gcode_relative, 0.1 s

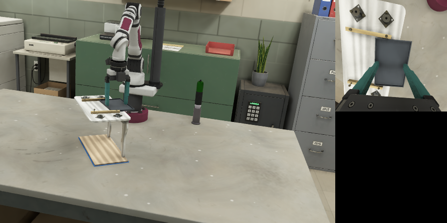R 394 37 206, -1 0 -100, -65 76 0, 70. Camera 1778 473 669, -94 -15 -32, -19 98 9

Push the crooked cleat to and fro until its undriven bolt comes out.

G91 G1 X-0.1 Y-0.5 Z0.0 A0.0 B0.1 C0.6 S79.6
